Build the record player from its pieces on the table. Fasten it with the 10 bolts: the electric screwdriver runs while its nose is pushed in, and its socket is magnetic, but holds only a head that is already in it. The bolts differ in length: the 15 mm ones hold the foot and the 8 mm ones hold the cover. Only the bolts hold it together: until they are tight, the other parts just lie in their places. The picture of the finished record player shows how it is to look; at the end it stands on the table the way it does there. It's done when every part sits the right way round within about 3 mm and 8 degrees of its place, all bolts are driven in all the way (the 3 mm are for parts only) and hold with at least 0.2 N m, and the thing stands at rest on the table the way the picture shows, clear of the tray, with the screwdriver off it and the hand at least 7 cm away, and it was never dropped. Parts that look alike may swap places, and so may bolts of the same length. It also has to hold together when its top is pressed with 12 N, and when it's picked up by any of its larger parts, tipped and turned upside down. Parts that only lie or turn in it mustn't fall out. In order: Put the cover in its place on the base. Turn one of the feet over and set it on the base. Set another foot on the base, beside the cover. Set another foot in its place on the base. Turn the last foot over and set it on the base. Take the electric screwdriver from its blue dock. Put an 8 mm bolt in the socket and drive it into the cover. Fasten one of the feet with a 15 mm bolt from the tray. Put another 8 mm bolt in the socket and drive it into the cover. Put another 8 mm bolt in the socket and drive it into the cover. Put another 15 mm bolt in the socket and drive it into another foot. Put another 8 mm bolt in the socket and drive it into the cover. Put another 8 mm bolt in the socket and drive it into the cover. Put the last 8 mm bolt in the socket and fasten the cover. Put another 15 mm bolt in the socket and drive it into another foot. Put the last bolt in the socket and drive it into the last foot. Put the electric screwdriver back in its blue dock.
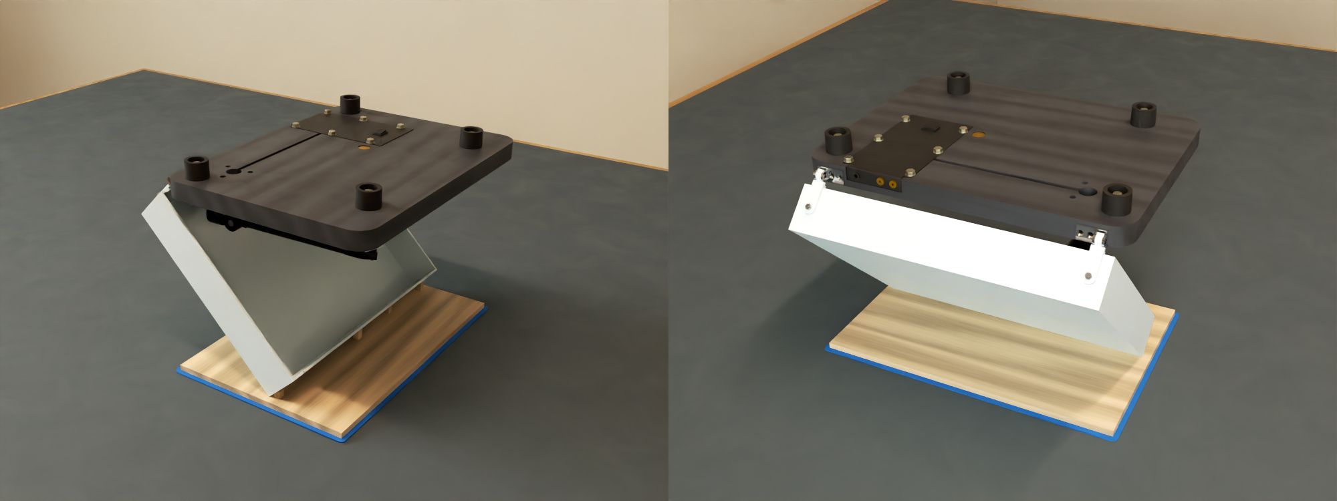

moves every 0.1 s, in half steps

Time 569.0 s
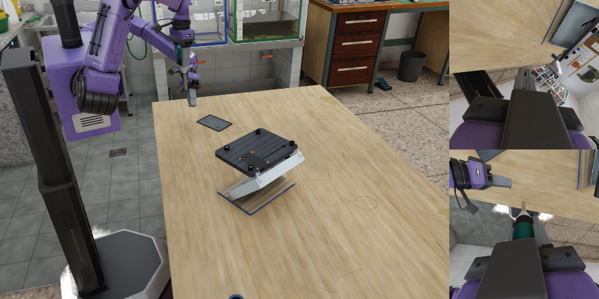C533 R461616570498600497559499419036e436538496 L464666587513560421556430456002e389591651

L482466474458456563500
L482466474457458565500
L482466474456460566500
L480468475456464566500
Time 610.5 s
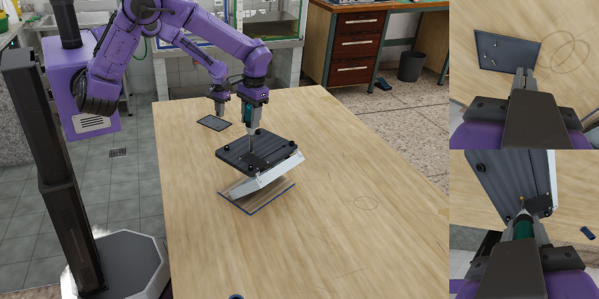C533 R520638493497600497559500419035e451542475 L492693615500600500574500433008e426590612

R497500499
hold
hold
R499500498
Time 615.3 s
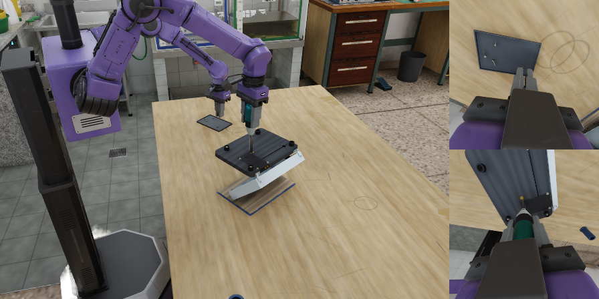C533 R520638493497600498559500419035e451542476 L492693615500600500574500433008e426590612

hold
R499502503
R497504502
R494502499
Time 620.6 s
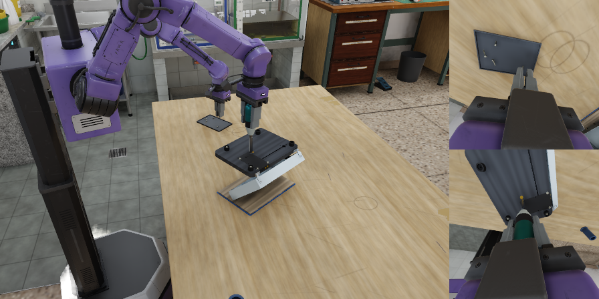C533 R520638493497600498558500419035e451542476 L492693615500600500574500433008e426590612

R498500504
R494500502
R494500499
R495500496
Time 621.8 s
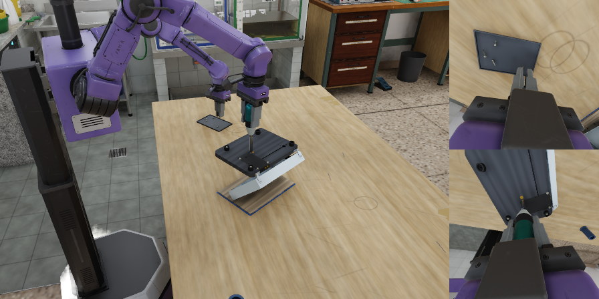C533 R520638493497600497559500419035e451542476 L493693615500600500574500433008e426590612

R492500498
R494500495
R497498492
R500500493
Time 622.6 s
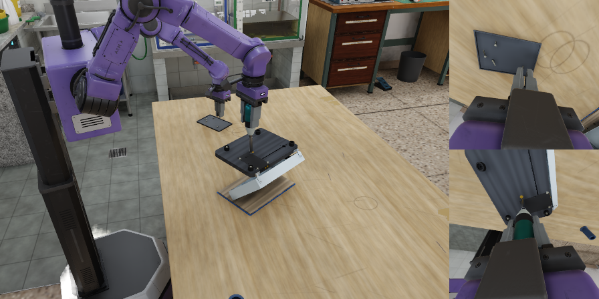C533 R519638493497600498558500419035e450542476 L492693615500600500574500433008e426590612

hold
hold
hold
hold
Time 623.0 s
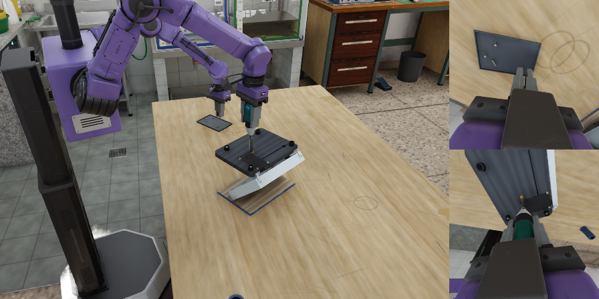C533 R519638493497600498559500419035e450542476 L493693615500600500574500433008e426590612

hold
hold
hold
hold
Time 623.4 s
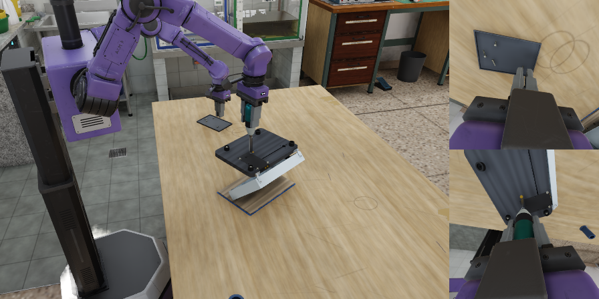C533 R520638493496600497559500419035e451542476 L493693615500600500574500433008e426590612

R500502500
hold
hold
hold
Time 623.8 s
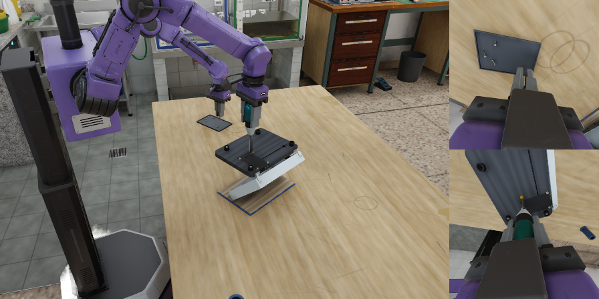C533 R520638493497600497559500419035e450542476 L492693615500600500574500433008e426590612

R497500499
hold
hold
R496500498
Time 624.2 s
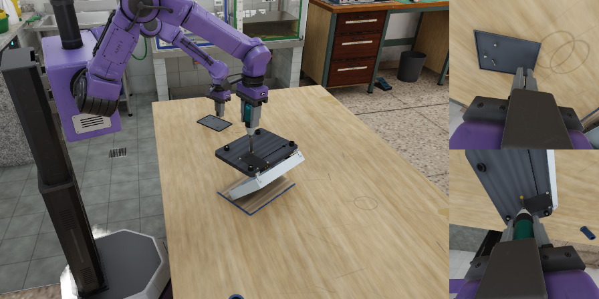C533 R519637493497600497558499419035e450542476 L493693615500600500574500433008e426590612

R499502498
hold
R502502499
R503500501
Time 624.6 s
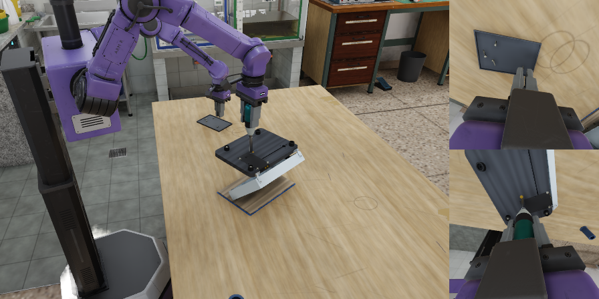C533 R519637493497600498559500419035e450542476 L492693615500600500574500433008e426590612

R502500503
R499500503
R497500502
R496500501
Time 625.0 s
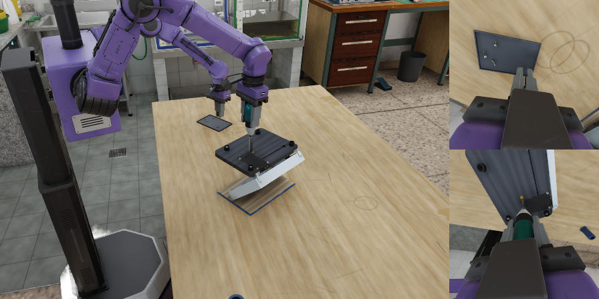C533 R520637493497600497558499419035e450542476 L493693615500600500574500433008e426590612

R494500499
R495500496
R499500496
hold
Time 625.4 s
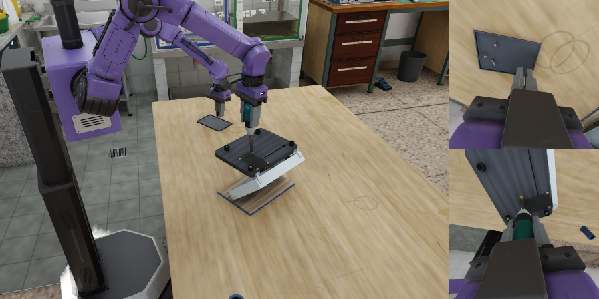C533 R519637493498600497558499419035e450541476 L493693615500600500574500433008e426590612

R503500498
R504500502
R503500505
R500500507
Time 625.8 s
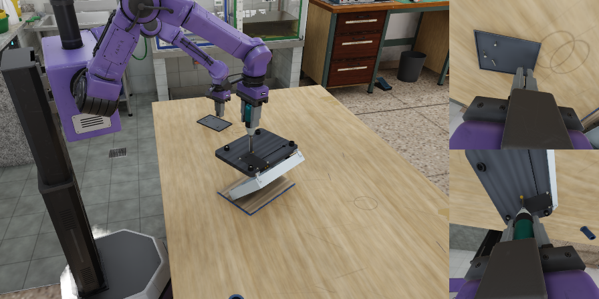C533 R520637493497600498559500419035e450542476 L493693615500600500574500433008e426590612

R496500505
R494500502
R493500497
R494500495
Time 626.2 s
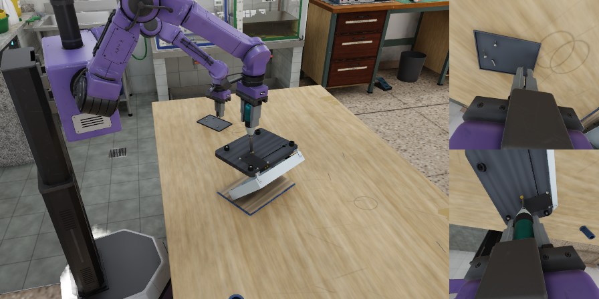C533 R519637493497600496558499419035e450541477 L493693615500600500574500433008e426590612

R498500494
R504500495
R506500498
R507500503
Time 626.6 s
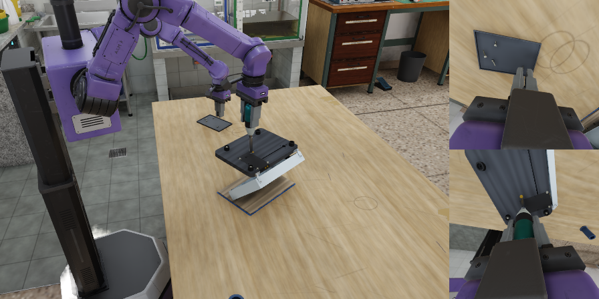C533 R519637493497600498558500419035e450542476 L493693615500600500574500433008e426590612

R503502505
R499500503
hold
R497500499
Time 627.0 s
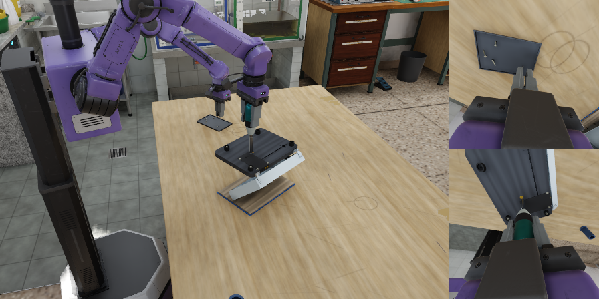C533 R520637493496600497559500419035e451542476 L493693615500600500574500433008e426590612

hold
hold
hold
hold
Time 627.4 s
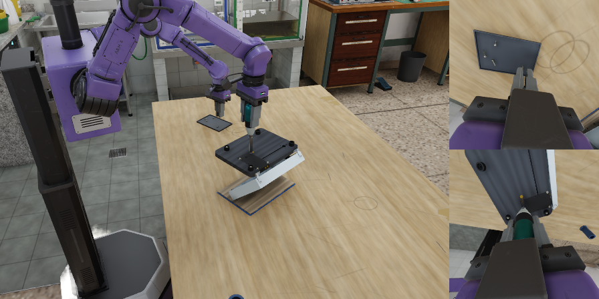C533 R519637493497600497558500419035e450542476 L493693615500600500574500433008e426590612

hold
hold
hold
hold
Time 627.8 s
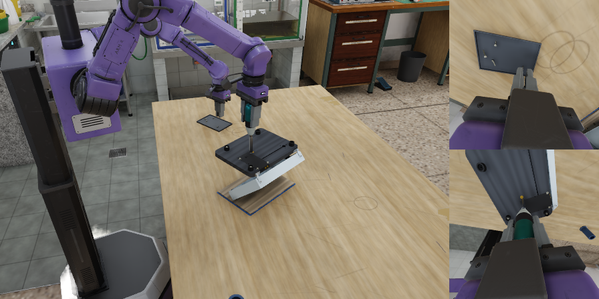C533 R520637493498600498559500419035e450542476 L493693615500600500574500433008e426590612

R497502499
hold
hold
R499500498
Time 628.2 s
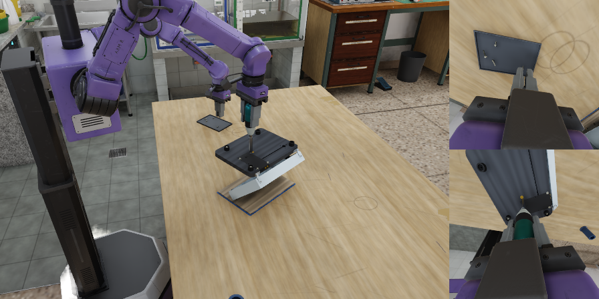C533 R519637493497600498558500419035e450542476 L493693615500600500574500433008e426590612

hold
R500496500
R498494501
R498496501
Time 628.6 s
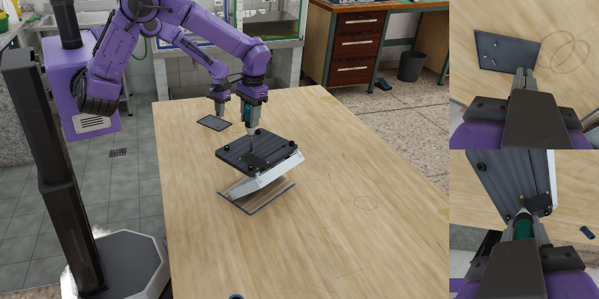C533 R519637493497600497558500419035e450542476 L493693615500600500574500433008e426590612

R498494501
hold
hold
hold
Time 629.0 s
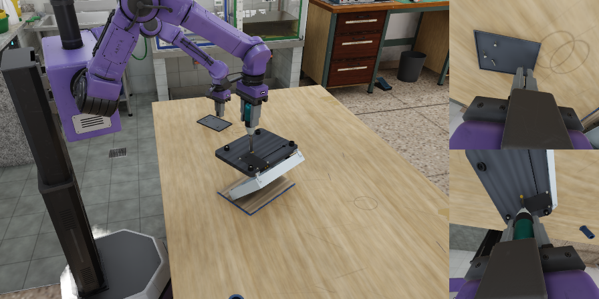C533 R519636493497600497558499419035e450541476 L493693615500600500574500433008e426590612

hold
hold
hold
hold
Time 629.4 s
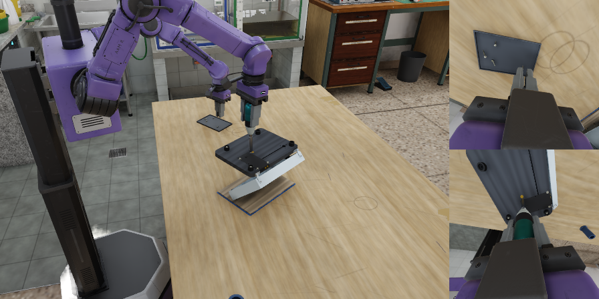C533 R519637493497600497559500419035e450541476 L493693615500600500574500433008e426590612

hold
hold
R500498500
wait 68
R500494500
R500490500
R500484500
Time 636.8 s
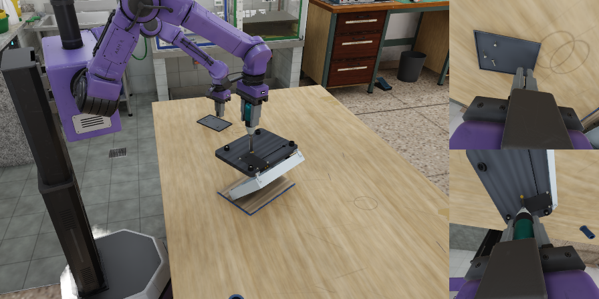C533 R520636493497600497559500419035e450541476 L493693615500600500574500433008e426590612

R498482501
R498482501
R500482500
R499482498
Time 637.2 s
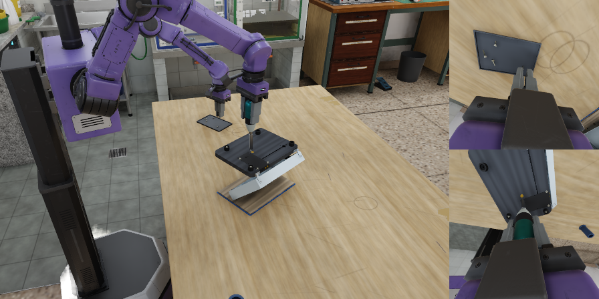C533 R519634493497600497558500419035e449541476 L493693615500600500574500433008e426590612

R499482498
R499484498
R499484498
hold
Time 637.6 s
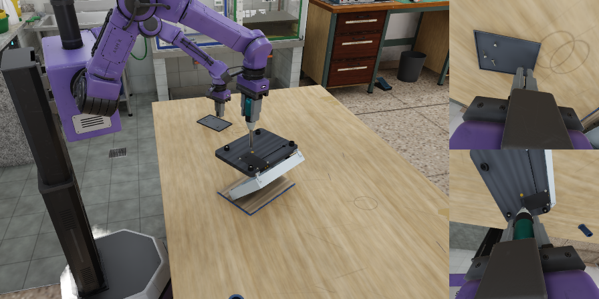C533 R520632493497600497559500419035e448540476 L493693615500600500574500433008e426590612

hold
R498496501
hold
hold
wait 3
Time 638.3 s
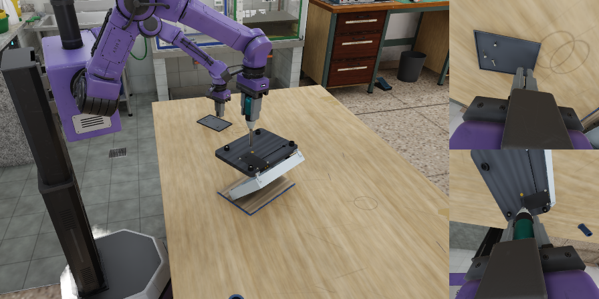C533 R519631493497600497559500419035e448540476 L493693615500600500574500433008e426590612

hold
hold
hold
hold
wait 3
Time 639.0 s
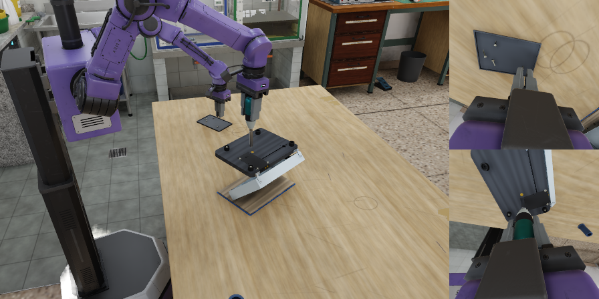C533 R519631493497600497559500419035e448540476 L493693615500600500574500433008e426590612

hold
hold
hold
hold
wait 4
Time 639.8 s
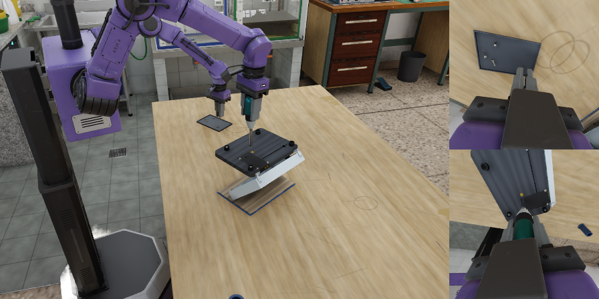C533 R519631493497600497559500419035e448540476 L493693615500600500574500433008e426590612

hold
hold
hold
hold
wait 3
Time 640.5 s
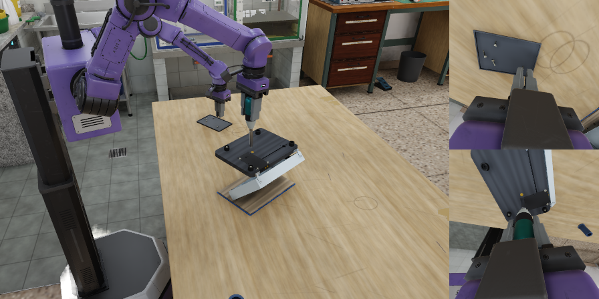C533 R519631493497600497559500419035e448540476 L493693615500600500574500433008e426590612

hold
hold
hold
hold
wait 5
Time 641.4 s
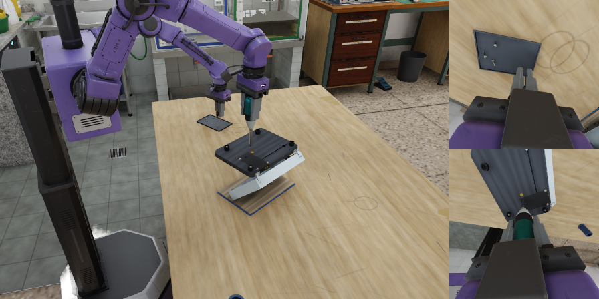C533 R519631493497600497559500419035e448540476 L493693615500600500574500433008e426590612

hold
hold
hold
hold
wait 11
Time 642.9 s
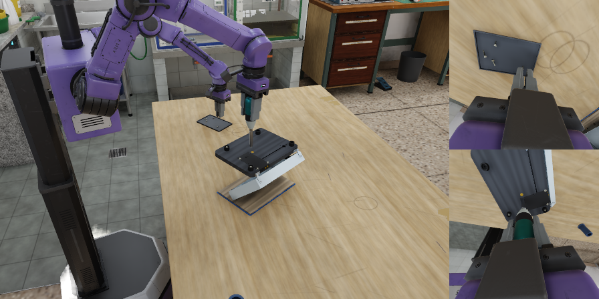C533 R519631493497600497559500419035e448540476 L493693615500600500574500433008e426590612

hold
hold
hold
hold
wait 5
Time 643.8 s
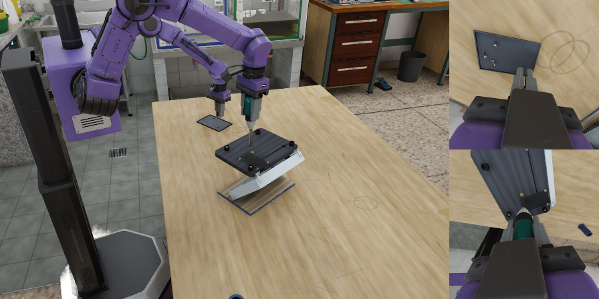C533 R519631493497600497559500419035e448540476 L493693615500600500574500433008e426590612

hold
hold
hold
hold
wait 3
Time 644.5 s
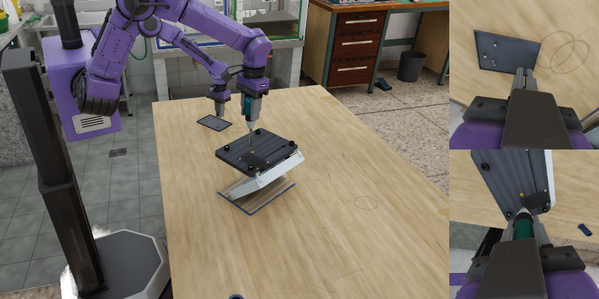C533 R519631493497600497559500419035e448540476 L493693615500600500574500433008e426590612

hold
hold
hold
hold
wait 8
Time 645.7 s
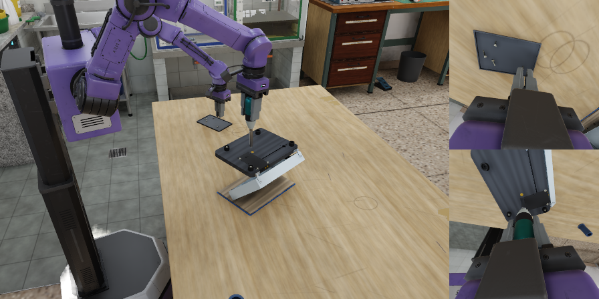C533 R519631493497600497559500419035e448540476 L493693615500600500574500433008e426590612

hold
hold
hold
hold
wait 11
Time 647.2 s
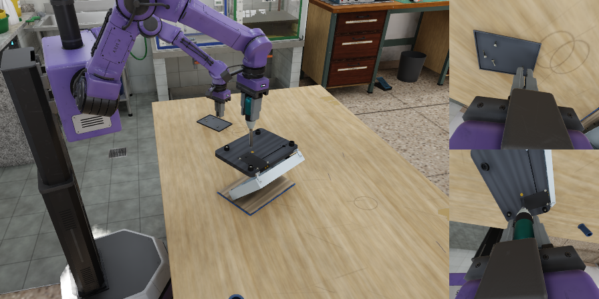C533 R519631493497600497559500419035e448540476 L493693615500600500574500433008e426590612

hold
hold
R499496498
R498496494
R497496485
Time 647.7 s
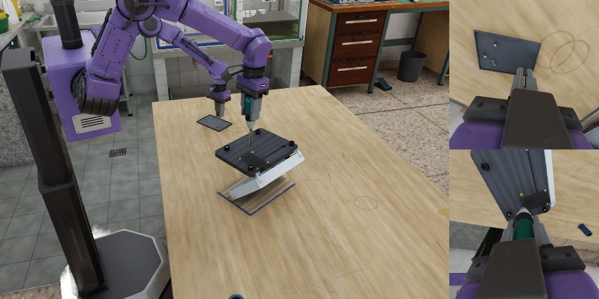C533 R519631493497600497559500419035e448540475 L493693615500600500574500433008e426590612

R495496472498500501500
R493496458497500502500
R492494450
R492494445498500504500
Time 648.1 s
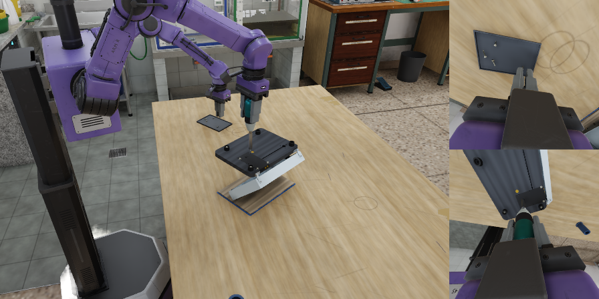C533 R519631488496600496559499419035e447540473 L493693615500600500574500433008e426590612

R490494446498500504500
R491494451
R493496461497500502500
R495496475497500502500
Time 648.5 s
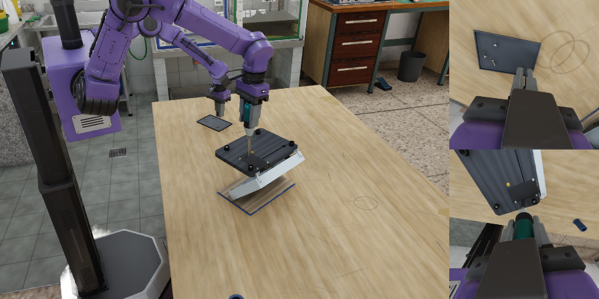C533 R518630480494600495559500419035e446539470 L493693615500600500574500433008e426590612

hold
R498496494
R499496498
hold
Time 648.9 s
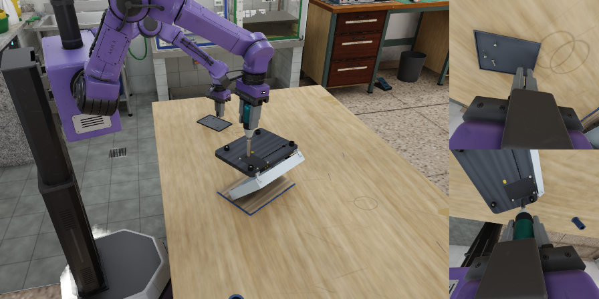C533 R517630478493600494559499419035e446539470 L493693615500600500574500433008e426590612

hold
hold
hold
hold
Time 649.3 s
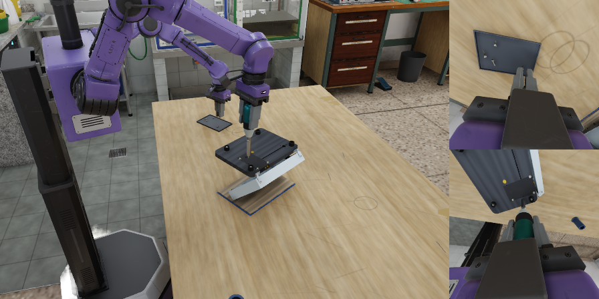C533 R517630478493600494559499419035e446539470 L493693615500600500574500433008e426590612

hold
hold
hold
hold
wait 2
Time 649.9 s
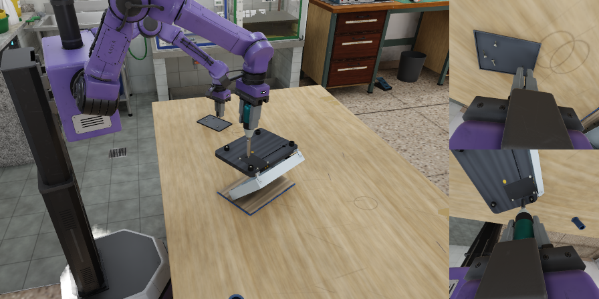C533 R517630478493600494559499419035e446539470 L493693615500600500574500433008e426590612

hold
hold
hold
hold
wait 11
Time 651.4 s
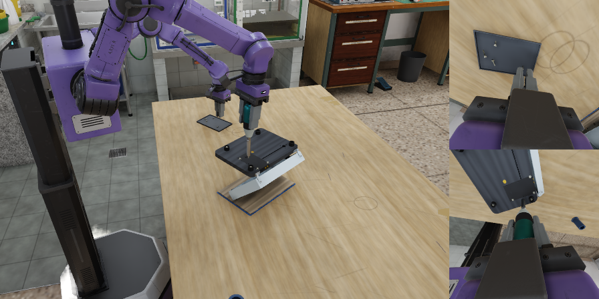C533 R517630478493600494559499419035e446539470 L493693615500600500574500433008e426590612

hold
hold
R500502500
R500508500
R500516500
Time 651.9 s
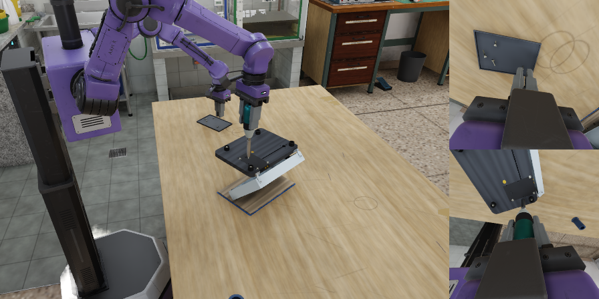C533 R517631478493600494559499419035e446540470 L493693615500600500574500433008e426590612

R498520501
R498520501
R498518501
R500512500
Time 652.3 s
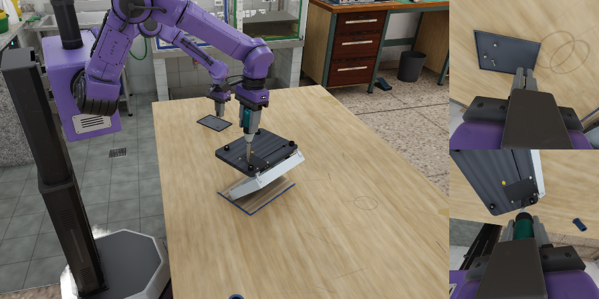C533 R517634478493600494559499419035e448540470 L493693615500600500574500433008e426590612

hold
hold
hold
R498498501
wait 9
R500502500
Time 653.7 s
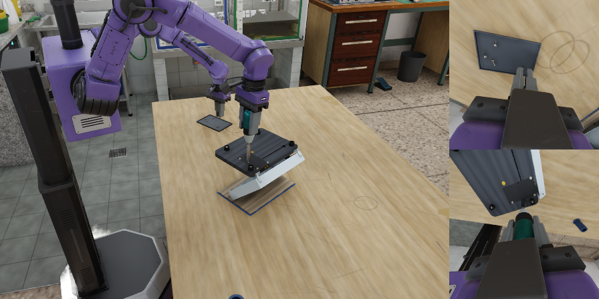C533 R517635478493600494559499419035e448540470 L493693615500600500574500433008e426590612

R500504500
R499506498
R499506498
R497506499
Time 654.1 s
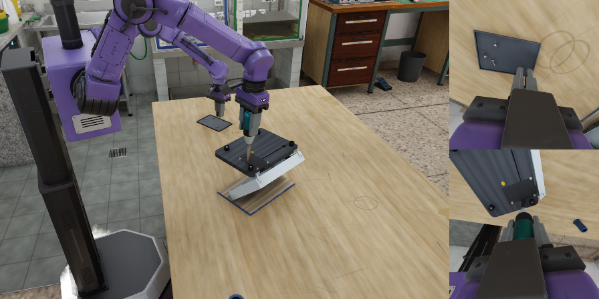C533 R517636478493600494559499419035e449541470 L493693615500600500574500433008e426590612

R498506501
R498506501
R498506501
R500498500
